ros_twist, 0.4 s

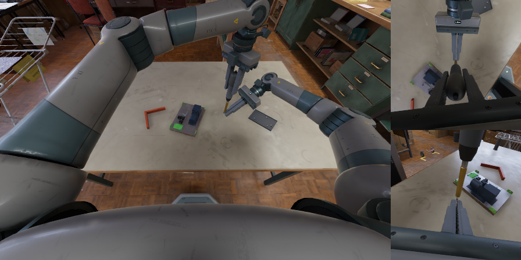R 596 -178 93, -34 78 -53, 92 40 0, 2. L 589 -162 268, 0 -1 -100, -83 -56 0, 34. Base. Head -1 56. Camera 127 -3 644, 55 0 -84, -1 -100 0

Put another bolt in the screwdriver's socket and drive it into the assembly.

right_twist: {linear: {x: 0.000, y: 0.000, z: 0.000}, angular: {x: 0.00, y: 0.00, z: 0.00}}
right_gripper: {position: 0.006}
left_twist: {linear: {x: 0.001, y: -0.004, z: -0.013}, angular: {x: 0.03, y: 0.00, z: 0.07}}
left_gripper: {position: 0.024}
cmd_vel: {linear: {x: 0.000, y: 0.000}, angular: {z: 0.000}}
head: {pan: 0.00, tilt: 0.00}
